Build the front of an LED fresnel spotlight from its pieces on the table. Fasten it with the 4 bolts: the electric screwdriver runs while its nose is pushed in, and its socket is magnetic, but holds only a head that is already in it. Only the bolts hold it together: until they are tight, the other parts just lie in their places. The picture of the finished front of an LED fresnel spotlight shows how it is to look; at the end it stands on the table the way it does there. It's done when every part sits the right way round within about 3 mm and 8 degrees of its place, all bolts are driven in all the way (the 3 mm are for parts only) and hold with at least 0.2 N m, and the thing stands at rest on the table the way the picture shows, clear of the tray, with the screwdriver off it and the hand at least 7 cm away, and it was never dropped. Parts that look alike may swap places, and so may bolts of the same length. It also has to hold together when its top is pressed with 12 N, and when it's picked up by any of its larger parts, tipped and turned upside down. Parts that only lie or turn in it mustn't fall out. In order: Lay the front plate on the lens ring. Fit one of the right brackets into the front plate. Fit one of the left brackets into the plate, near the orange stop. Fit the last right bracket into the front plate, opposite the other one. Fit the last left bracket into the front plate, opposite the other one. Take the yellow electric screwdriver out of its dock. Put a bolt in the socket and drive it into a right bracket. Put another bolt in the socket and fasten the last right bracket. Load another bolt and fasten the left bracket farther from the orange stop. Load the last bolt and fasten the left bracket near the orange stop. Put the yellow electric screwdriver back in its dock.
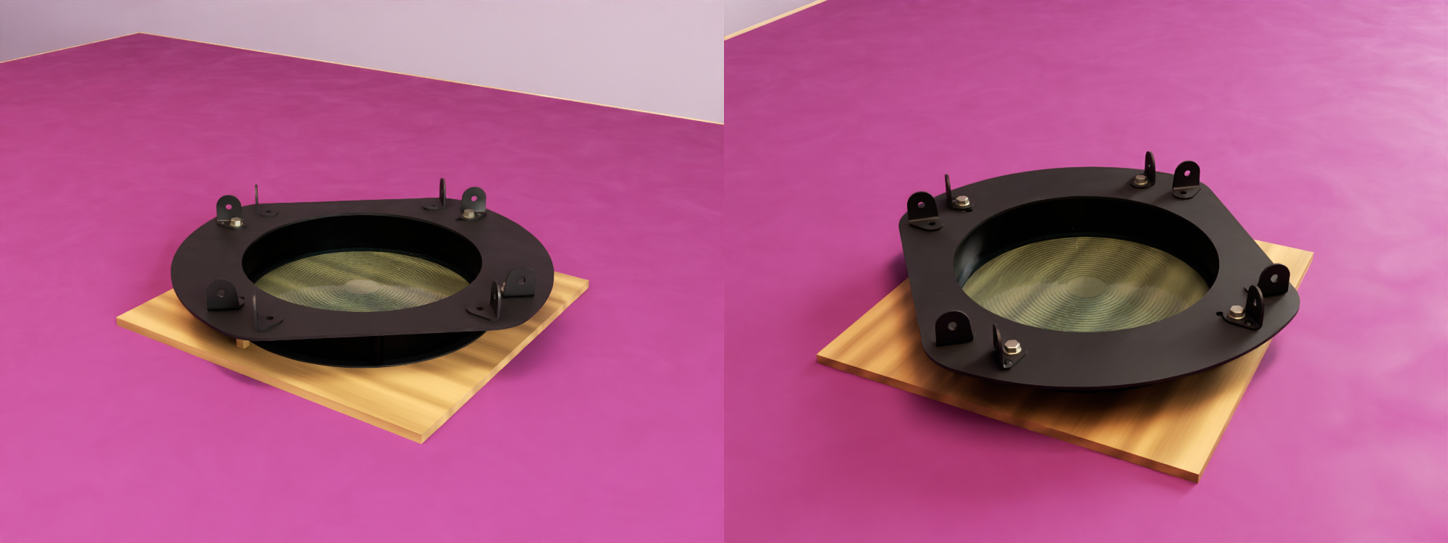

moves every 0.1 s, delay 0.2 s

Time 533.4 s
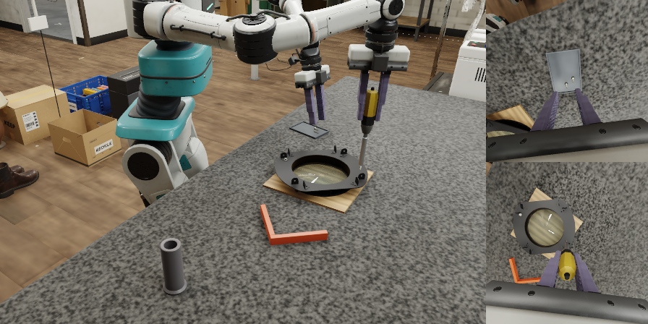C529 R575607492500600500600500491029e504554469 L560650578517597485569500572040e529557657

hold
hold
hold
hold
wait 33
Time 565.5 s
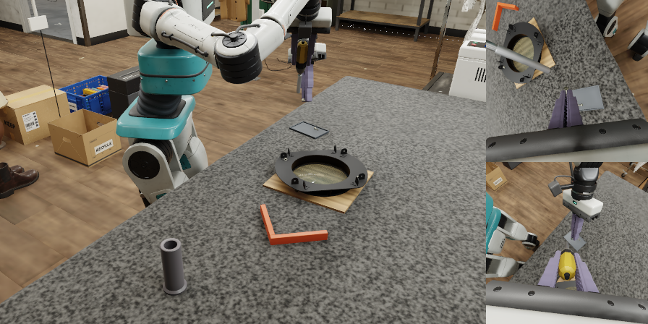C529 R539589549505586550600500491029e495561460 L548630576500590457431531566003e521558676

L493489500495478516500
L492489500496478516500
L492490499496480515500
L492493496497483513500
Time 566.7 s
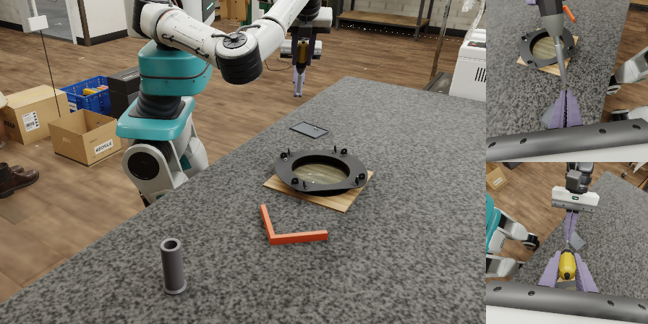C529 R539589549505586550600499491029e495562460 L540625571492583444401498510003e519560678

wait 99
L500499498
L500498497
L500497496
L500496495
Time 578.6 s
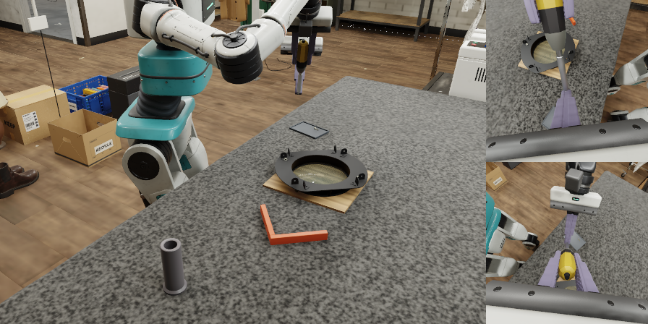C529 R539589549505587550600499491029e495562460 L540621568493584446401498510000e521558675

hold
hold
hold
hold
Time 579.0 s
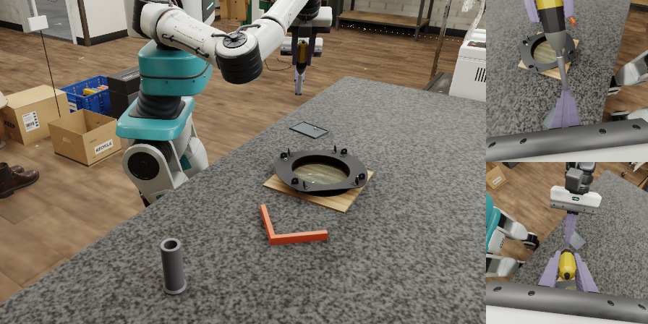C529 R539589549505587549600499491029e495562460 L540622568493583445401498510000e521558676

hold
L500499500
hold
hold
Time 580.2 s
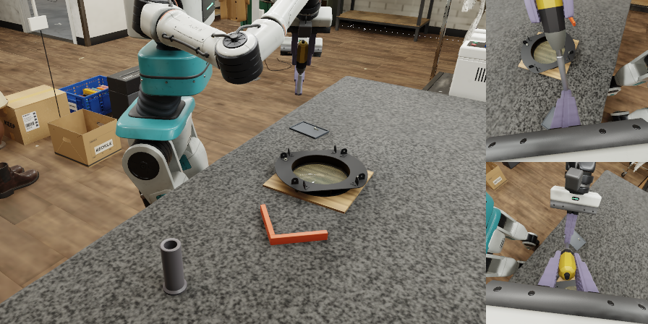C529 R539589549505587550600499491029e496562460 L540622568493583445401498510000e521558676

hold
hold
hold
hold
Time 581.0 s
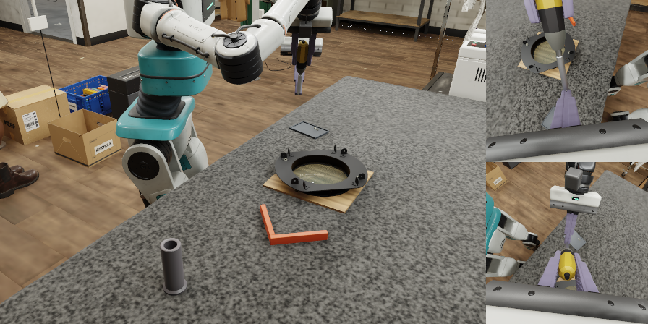C529 R539589549505587550600499491029e495562460 L540622568493583445401498510000e521558676

hold
hold
hold
hold
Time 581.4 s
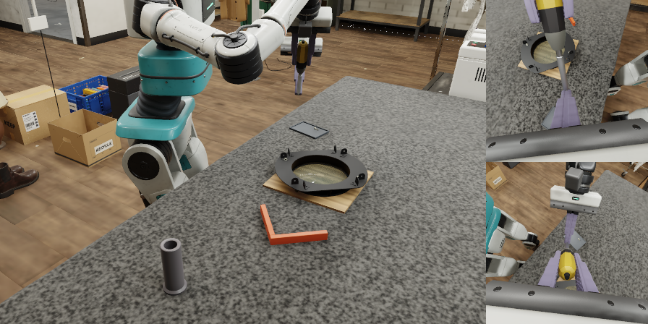C529 R539589549505587549600499491029e495562460 L540622568493583445401498510000e521558676

hold
hold
hold
hold
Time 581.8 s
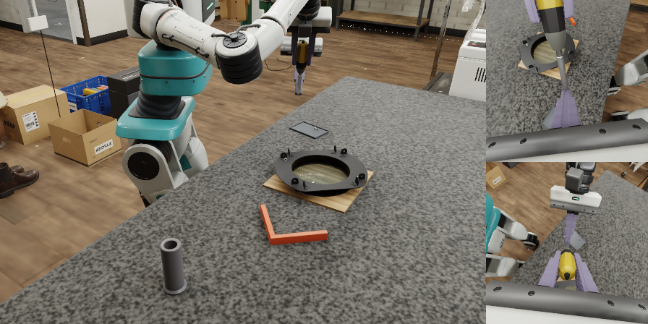C529 R539589549505587549600499491029e495562460 L540622568492583445401498510000e521558676

hold
hold
hold
hold
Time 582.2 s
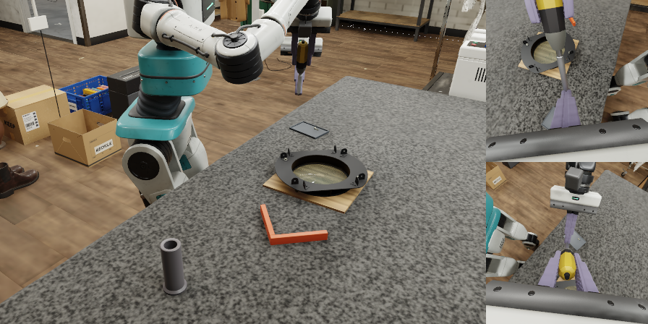C529 R539589549505587549600499491029e496562460 L540622568492583445401498510000e521558676

hold
hold
hold
hold
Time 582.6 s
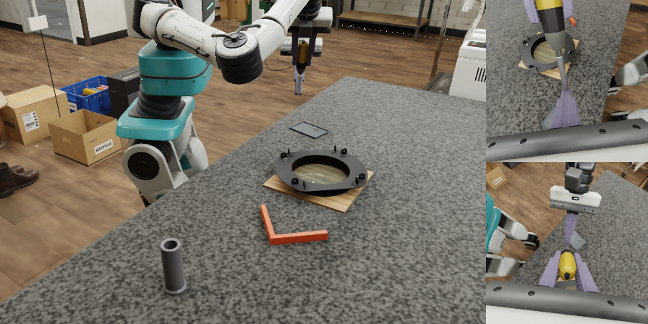C529 R539589549505587549600499491029e495562460 L540622568493583445401498510000e521558676

hold
hold
hold
hold
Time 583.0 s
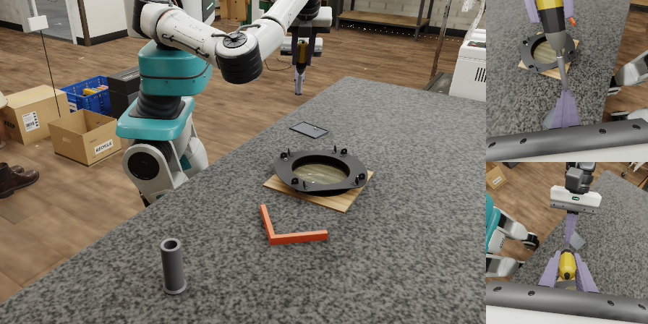C529 R540589549505587549600500491029e496562461 L540622568493583445401498510000e521558676

hold
hold
hold
hold
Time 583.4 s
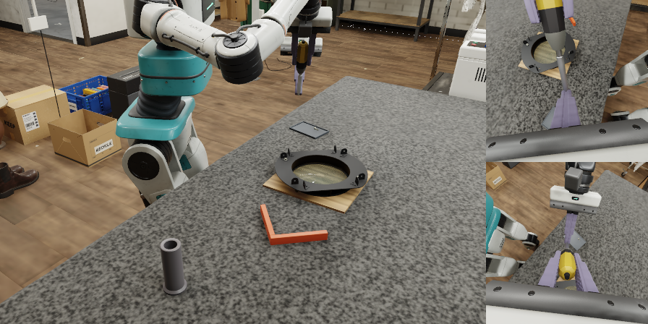C529 R539589549505587549600499491029e496562460 L540622568493583445401498510000e521558676

hold
hold
hold
hold
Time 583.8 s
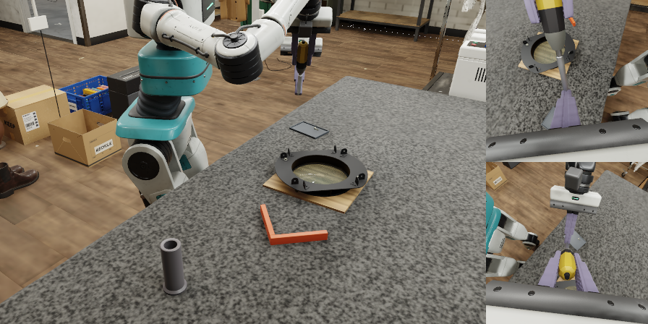C529 R539589549505587549600499491029e496562461 L540622568493583444401498510000e521558676

hold
R500500501501500500490
R500500501501500500490
R500499501501500500490
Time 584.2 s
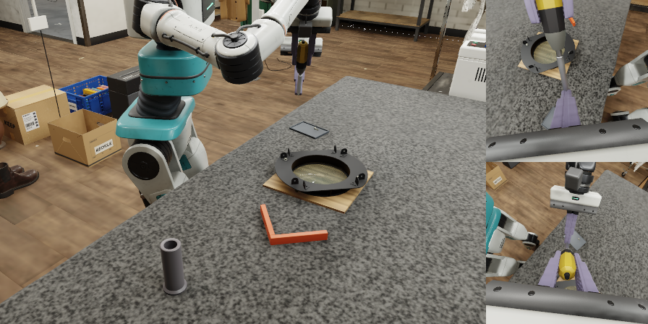C529 R539589549505587549600499491029e495562460 L540622568493583445401498510000e521558676

R500499501501500500490
hold
hold
hold
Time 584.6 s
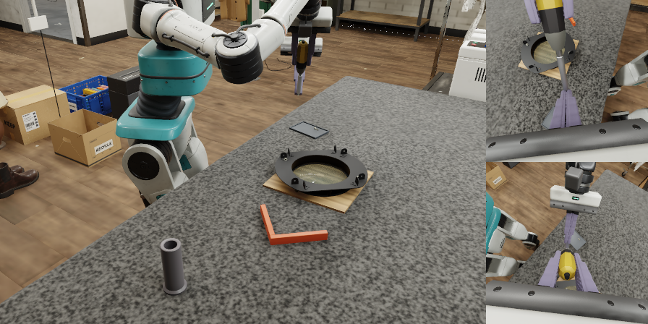C529 R539589549505587549600499491029e496562460 L540622568493583445401498510000e521558676

hold
hold
hold
hold
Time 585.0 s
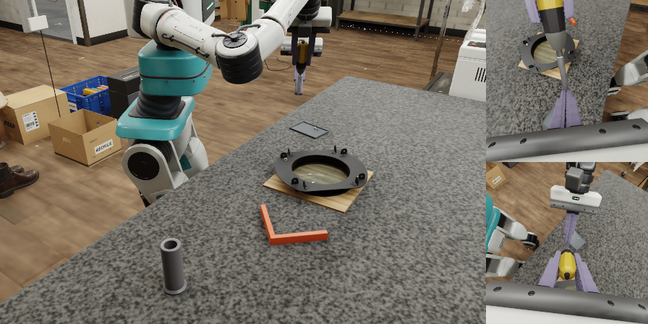C529 R539589549505587549600499491029e496562461 L540622568493583445401498510000e521558676

R500499501501500500500
hold
hold
hold
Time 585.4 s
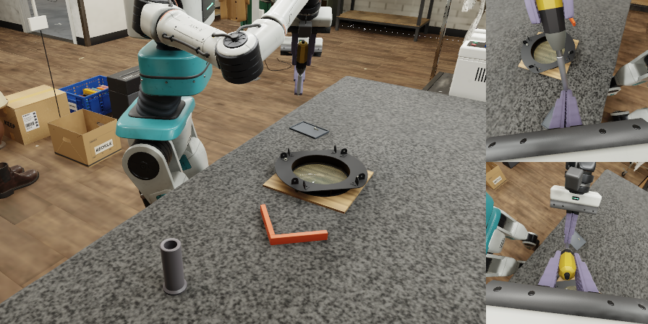C529 R539589549505587549600500491029e496561461 L540622568493583445401498510001e521558676

hold
hold
hold
hold
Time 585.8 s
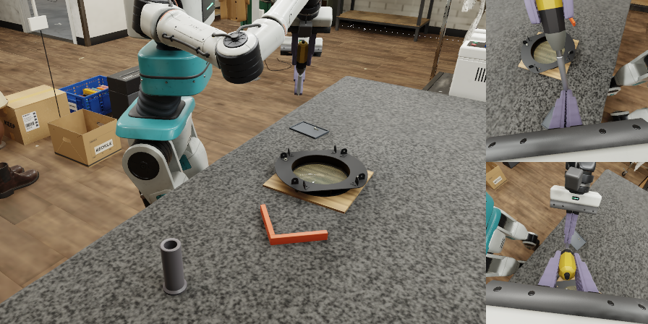C529 R539589549505587549600499491029e496561461 L540622568493583445401498510001e521558676

hold
hold
hold
hold
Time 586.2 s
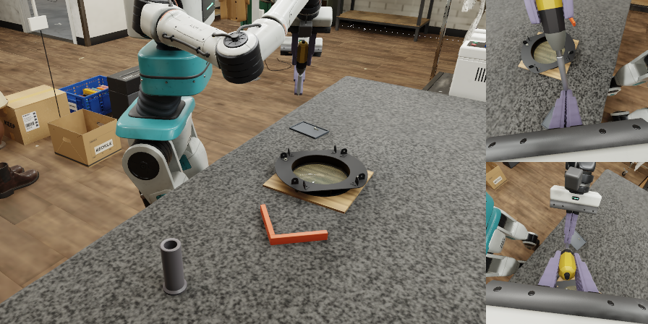C529 R539589549505587549600499491029e496561461 L540622568493583445401498510001e521558676

hold
hold
L500501499500500500514
L500501499500500500512
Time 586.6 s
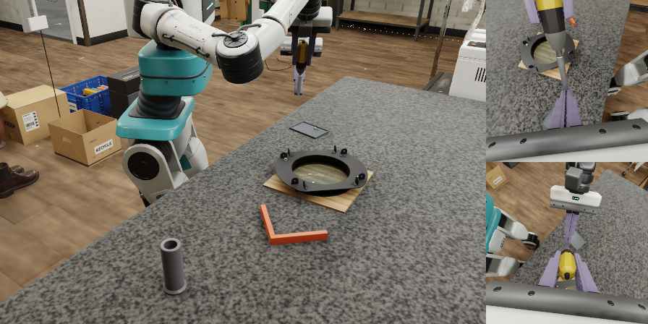C529 R539589549505587549600500491029e496561461 L540622568493583445401498510001e521558676

hold
hold
R500500499 L500500501
L500498503
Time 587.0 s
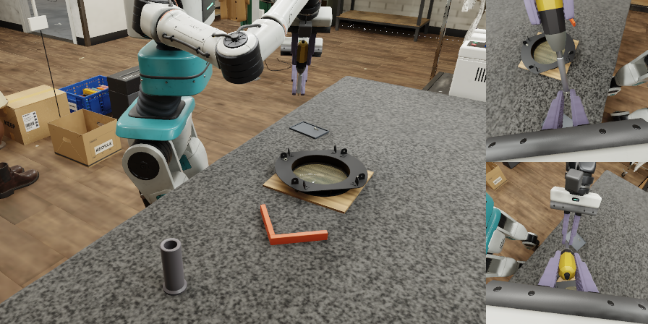C529 R539589550505586550600499491029e496562461 L540622568493583445401498510015e521559676

L500496505
L501493508
L502492510501502498500
R501500499 L503494510502507496500
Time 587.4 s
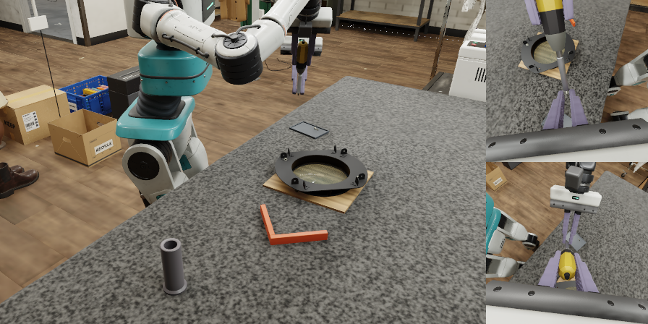C529 R539589549505586550600499491029e495562460 L540621569493583444401498510013e520558678

R503501496498500500500 L504498510503511494500
R508504492495500501500 L507504508504515491500
R515507487493500501500 L509509506504519488500
R523512480490500501500 L509513505505522487500
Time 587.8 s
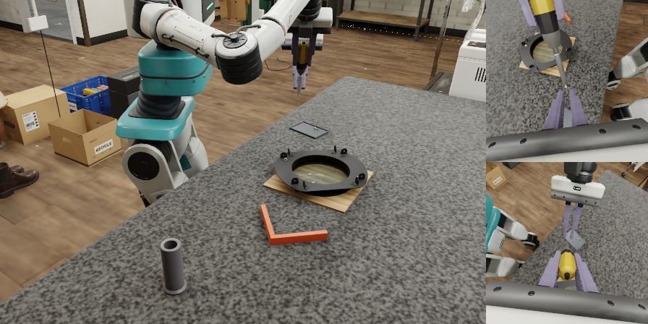C529 R540590548505588548600499491029e497561461 L542619574492585448403505522013e520556678

R529516476487500500500 L508514503506523487500
R531517474485500501500 L508514503506523488500e507498487
R532517473484500501500 L508514503505523489500
R533517472484500501500 L508515504505524489500
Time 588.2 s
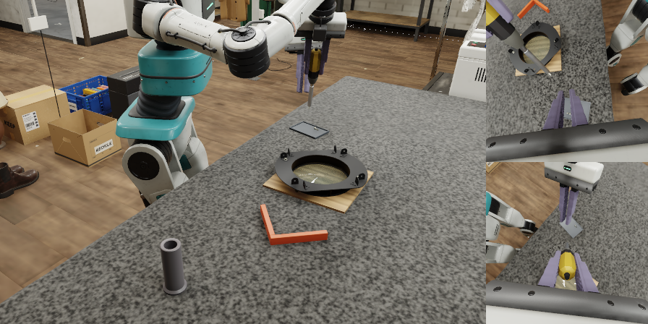C529 R551596540503594533600500491029e502558467 L546624575493590457418519553013e522557673

R531517472485500501500 L508515505506524489514
R527514476487500500500 L508513505506524490500
R521512481489501500500 L508513504506524491527
R515509487492500500500 L508513504505525491500
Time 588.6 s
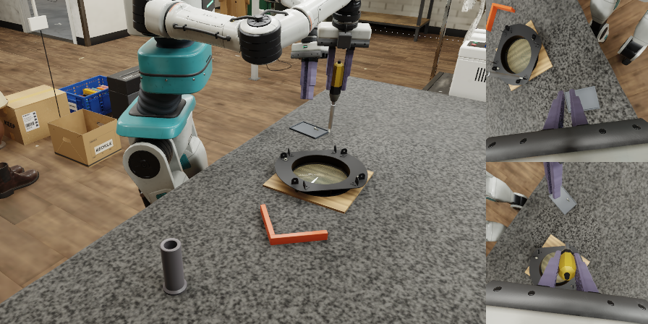C529 R565604528500599510600501491029e508555475 L549631577494594467446525580013e525557668

R510505491496500500500 L509514504505525492500
L509514504506525492500
L508513503506525493500
L508512503506525494500
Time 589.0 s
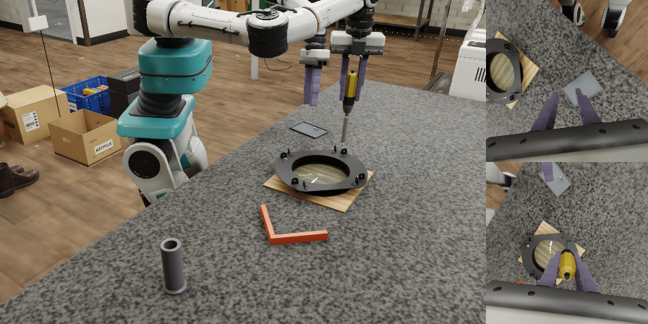C529 R571607523500600501600500491029e510554479 L553637579495597477483522596040e527559663

L508513504506526494500
L508513503506526495500
L508512503507525496500
L508512504507526496500
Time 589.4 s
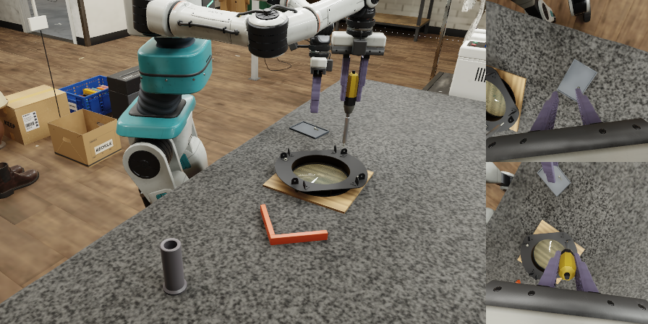C529 R571607523500600501600500491029e510554479 L557642581497599487523513596040e529560656

L508512504506525497500
L507511503505522498500
L506509502504517498500
L504505501503512498500
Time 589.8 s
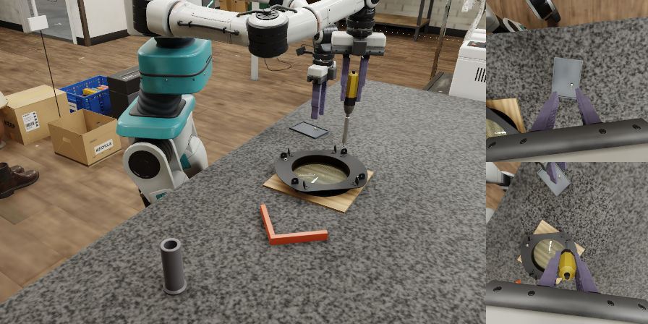C529 R570607523500600501600500491029e510554479 L560648582498600497557504582040e530561650

L503502501502507499500
hold
hold
L500500500500500500500
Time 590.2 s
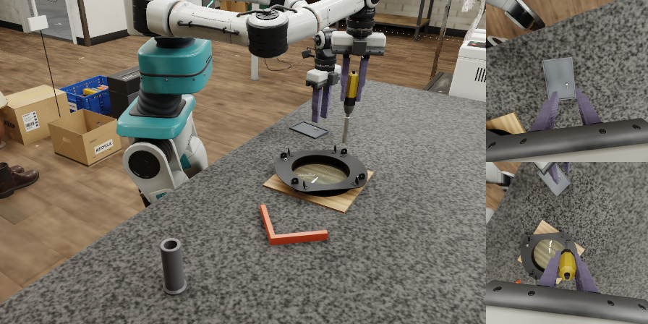C529 R570607523500600501600500491029e510554479 L562650583499600501570499572040e531561647

hold
hold
hold
hold
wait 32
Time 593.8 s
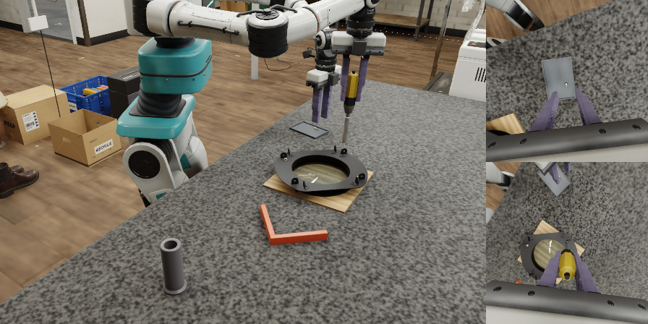C529 R570607523500600501600500491029e510554479 L562650583499600501570500572040e531561647

hold
hold
hold
hold
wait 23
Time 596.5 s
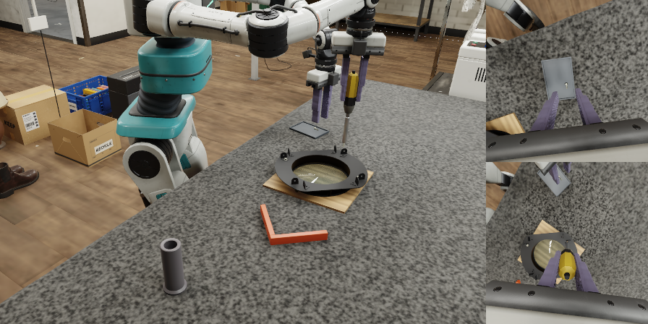C529 R570607523500600501600500491029e510554479 L562650583499600501570500572040e531561647

hold
hold
hold
hold
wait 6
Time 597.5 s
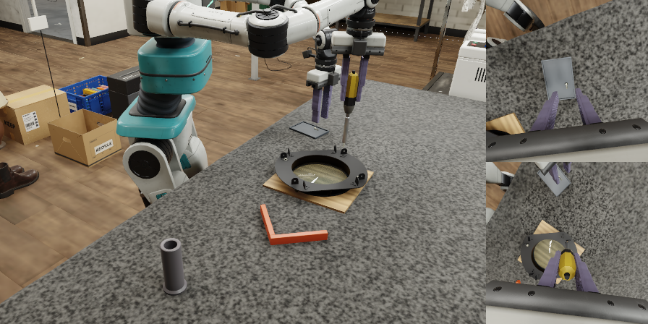C529 R570607523500600501600500491029e510554479 L562650583499600501570500572040e531561647

hold
hold
hold
hold
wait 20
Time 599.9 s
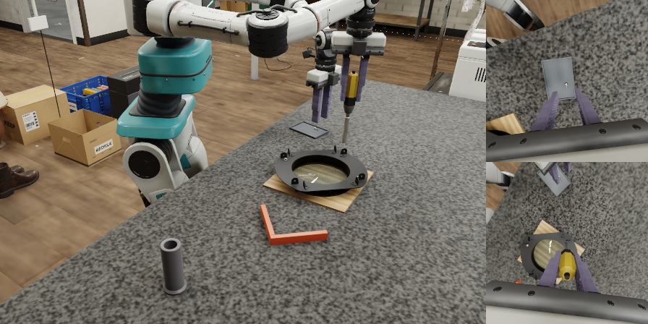C529 R570607523500600501600500491029e510554479 L562650583499600501570500572040e531561647

hold
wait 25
R500500500 L500501500500500500469
R500502499 L500503500
R500504499 L500505500
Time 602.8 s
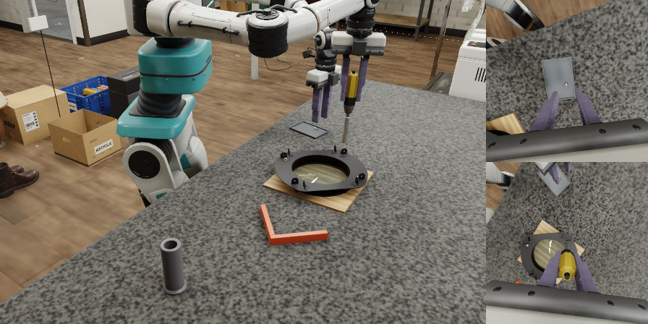C529 R570607523500600501600500491029e510554479 L562650583499600501570500572040e531561647

R500506500 L500507501
R501507500 L499509501
R500508500 L499511501
R500508499 L500512501
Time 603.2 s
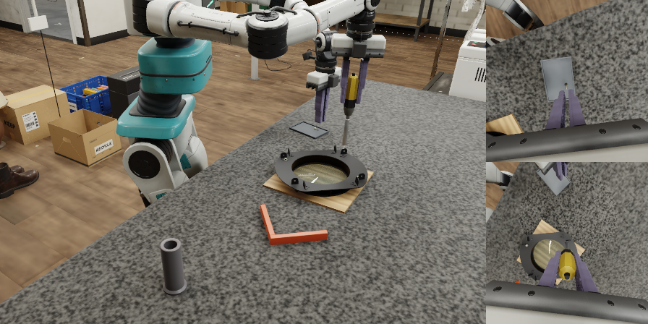C529 R571609522500600501600500491029e510555479 L562652583499600501570499572009e530563647

R500506499 L500512500
R501503500 L500511500
R501502500 L500509500
R500501500 L500506500
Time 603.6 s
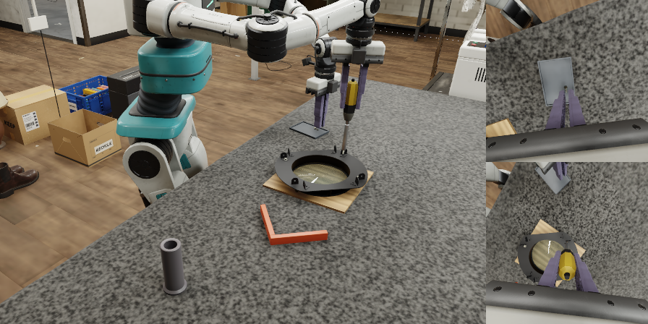C529 R571613522500600501600500491029e510557478 L562658583499600501570500572009e530565646

L500503500
L499502500
hold
hold
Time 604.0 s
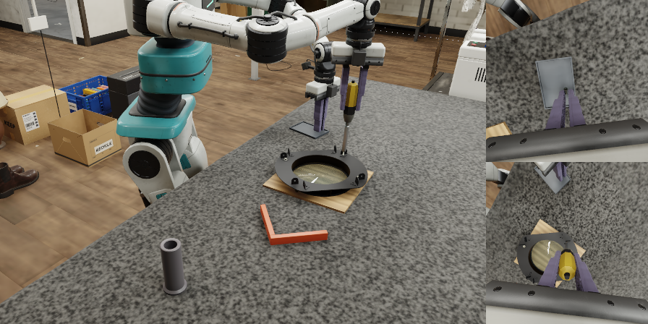C529 R571613522500600501600500491029e510557478 L562660583499600501570499572009e530566646

L500500500500500500492
hold
hold
hold
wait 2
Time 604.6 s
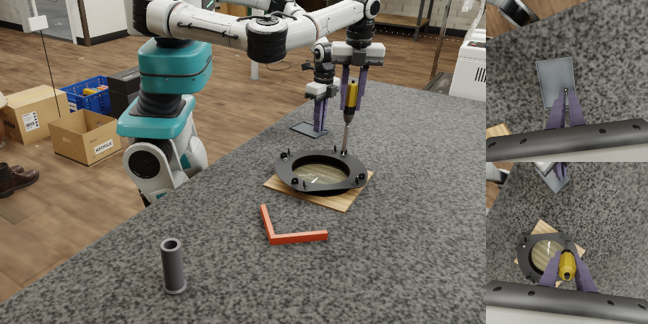C529 R571613522500600501600500491029e510557478 L562660583499600501570499572003e530567646

hold
hold
hold
hold
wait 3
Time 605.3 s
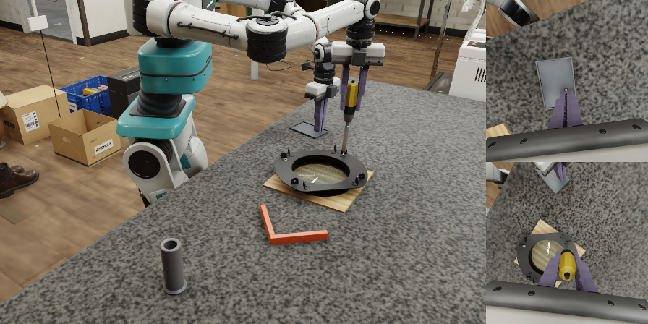C529 R571613522500600501600500491029e510557478 L562660583499600501570499572003e530567646

hold
hold
hold
hold
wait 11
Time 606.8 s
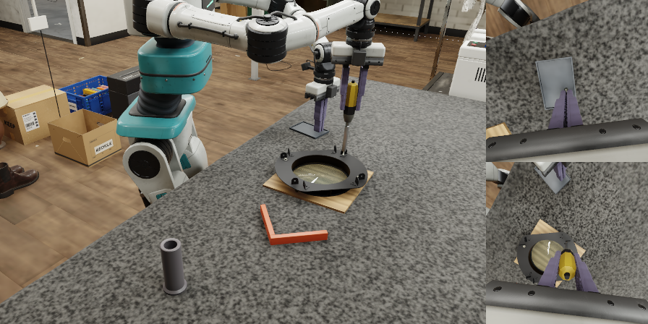C529 R571613522500600501600500491029e510557478 L562660583499600501570499572003e530567646

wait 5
R500500501
R500501501
R500502500
R500502499
R500502499
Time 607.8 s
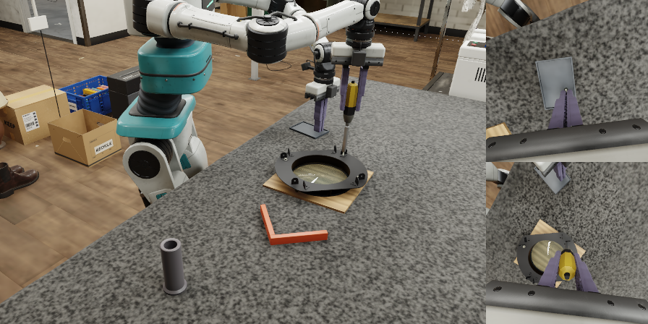C529 R571614522500600501600500491029e510557479 L562660583499600501570499572003e530567646

R500502499
R500503500
R500503501
R499503501
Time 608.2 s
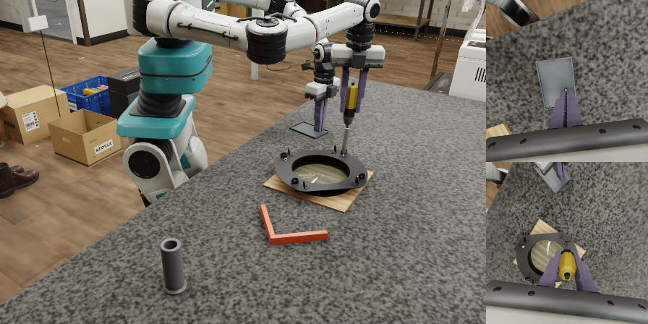C529 R571615522500600501600500491029e510558478 L562660583499600501570499572003e530567646

R500499500
R500499500
hold
hold
